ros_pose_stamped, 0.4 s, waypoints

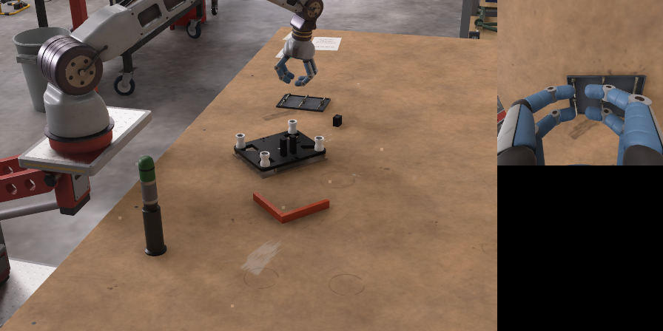R 692 605 57, -16 1 -99, 99 -5 -16, 13, tips 18 -14 130, 18 14 130, -18 15 131, -18 -14 130. Base. Camera 1271 -1524 928, -29 84 -46, 95 31 -4
pose: {position: {x: 0.6919, y: 0.6046, z: 0.0569}, orientation: {x: -0.722, y: -0.687, z: 0.055, w: 0.061}}
gripper: {position: 0.0125}
thumb: {thumb_x: 0.0184, thumb_y: -0.0143, thumb_z: 0.1302}
index: {index_x: 0.0184, index_y: 0.0143, index_z: 0.1303}
middle: {middle_x: -0.0184, middle_y: 0.0147, middle_z: 0.1308}
ring: {ring_x: -0.0184, ring_y: -0.0143, ring_z: 0.1303}
base: {forward: 0.0000, left: 0.0000, turn_left: 0.000}

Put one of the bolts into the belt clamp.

pose: {position: {x: 0.6714, y: 0.6312, z: 0.0257}, orientation: {x: -0.721, y: -0.686, z: 0.025, w: 0.091}}
gripper: {position: 0.0129}
index: {index_x: 0.0184, index_y: 0.0146, index_z: 0.1304}
middle: {middle_x: -0.0184, middle_y: 0.0155, middle_z: 0.1303}
ring: {ring_x: -0.0184, ring_y: -0.0146, ring_z: 0.1304}
